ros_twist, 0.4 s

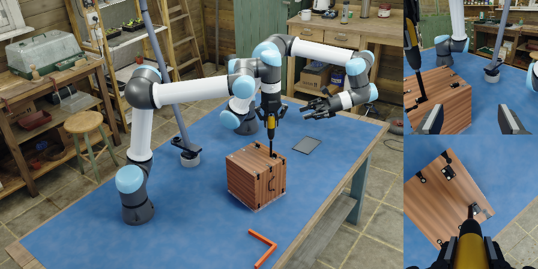R 470 34 376, 0 0 -100, 75 66 1, 29. L 516 242 332, -74 -61 -27, -64 77 1, 60. Camera 1166 -1089 1183, -59 60 -54, 75 65 -10

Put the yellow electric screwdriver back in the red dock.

right_twist: {linear: {x: 0.000, y: 0.000, z: 0.020}, angular: {x: 0.00, y: 0.00, z: 0.00}}
right_gripper: {position: 0.020}
left_twist: {linear: {x: 0.000, y: 0.000, z: 0.000}, angular: {x: 0.00, y: 0.00, z: 0.00}}
left_gripper: {position: 0.060}
